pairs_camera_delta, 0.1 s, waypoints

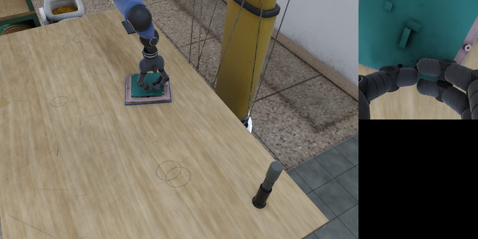R -119 -148 1301, -1 66 75, 92 -30 27, 0, tips 0 -11 159, 15 8 160, -15 9 160. Base. Camera 1696, 1 -66 -75

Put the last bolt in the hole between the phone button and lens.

position x=-2 y=+1 z=+4 rotation rx=-0.1 ry=+0.0 rz=-0.1 thumb thumb_x=+0 thumb_y=+2 thumb_z=-1 index index_x=+0 index_y=-1 index_z=+0 middle middle_x=+0 middle_y=+0 middle_z=+0 | base forward=+0 left=+0 turn_left=+0.0
